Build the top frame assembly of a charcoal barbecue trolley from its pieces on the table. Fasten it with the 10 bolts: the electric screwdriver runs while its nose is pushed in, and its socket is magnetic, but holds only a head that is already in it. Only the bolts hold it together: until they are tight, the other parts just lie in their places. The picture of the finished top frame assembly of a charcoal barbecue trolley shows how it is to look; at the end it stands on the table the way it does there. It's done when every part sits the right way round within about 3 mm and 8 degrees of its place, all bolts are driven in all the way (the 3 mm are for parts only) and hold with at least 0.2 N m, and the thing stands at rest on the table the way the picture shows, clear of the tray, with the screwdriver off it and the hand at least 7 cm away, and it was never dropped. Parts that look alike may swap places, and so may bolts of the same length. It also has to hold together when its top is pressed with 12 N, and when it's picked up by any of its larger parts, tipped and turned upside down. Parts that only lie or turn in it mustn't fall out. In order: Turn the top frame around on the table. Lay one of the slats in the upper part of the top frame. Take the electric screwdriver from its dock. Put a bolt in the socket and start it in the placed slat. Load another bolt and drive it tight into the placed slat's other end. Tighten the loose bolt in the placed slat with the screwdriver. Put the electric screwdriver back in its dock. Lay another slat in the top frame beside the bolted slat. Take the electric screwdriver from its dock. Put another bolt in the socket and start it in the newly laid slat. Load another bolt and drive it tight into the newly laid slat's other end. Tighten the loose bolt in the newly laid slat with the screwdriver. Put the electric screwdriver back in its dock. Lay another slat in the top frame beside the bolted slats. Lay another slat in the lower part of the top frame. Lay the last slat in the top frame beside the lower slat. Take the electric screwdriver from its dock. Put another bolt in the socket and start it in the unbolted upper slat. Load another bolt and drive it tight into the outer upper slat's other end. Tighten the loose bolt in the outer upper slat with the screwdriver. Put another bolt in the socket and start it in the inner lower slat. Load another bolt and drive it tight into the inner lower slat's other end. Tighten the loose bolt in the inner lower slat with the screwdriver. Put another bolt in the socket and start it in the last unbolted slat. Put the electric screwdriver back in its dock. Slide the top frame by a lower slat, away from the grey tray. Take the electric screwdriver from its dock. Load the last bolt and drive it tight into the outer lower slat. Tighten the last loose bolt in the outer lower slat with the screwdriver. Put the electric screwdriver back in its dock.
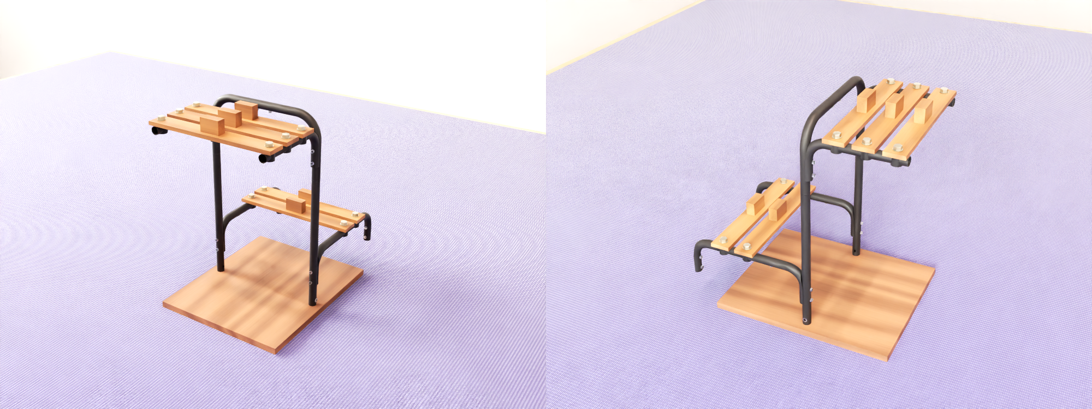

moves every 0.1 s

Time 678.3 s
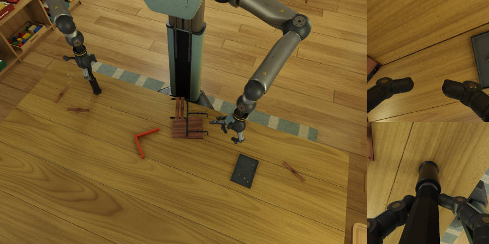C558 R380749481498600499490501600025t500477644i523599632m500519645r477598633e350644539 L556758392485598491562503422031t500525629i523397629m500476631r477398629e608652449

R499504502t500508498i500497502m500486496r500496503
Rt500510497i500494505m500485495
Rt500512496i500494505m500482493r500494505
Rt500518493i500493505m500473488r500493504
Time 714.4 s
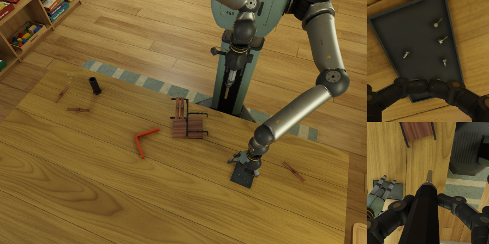C558 R549690420496600500520501598022t500478644i523578645m500517645r477578645e489595454 L573774356499600497565498424000t500508628i523420644m500494630r477420644e628662391

L500498501500527499500
L499498502500527499500
L499498502501526499500
L499498502501527499500
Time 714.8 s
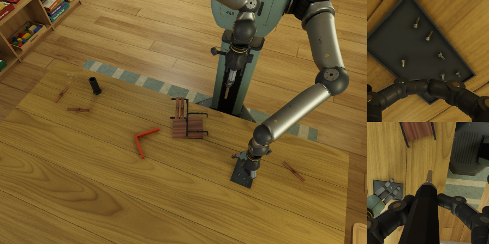C558 R549690420496600500520501598022t500478644i523578645m500517645r477578645e489595454 L573774356499600498530498404000t500508628i523420644m500494630r477420644e626659390

L500499501501527499500
L500499501500526499500e490492499
L499498501500525499500
L500498501501522500500
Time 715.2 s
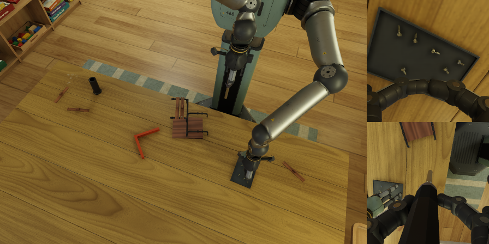C558 R549690420496600500520501598022t500478644i523578645m500517645r477578645e489595454 L573773356500600499491499400000t500508628i523420644m500494630r477420644e623656390

L500498501501515500500
L500499501500508500500m500504498
hold
L500499501500501500500
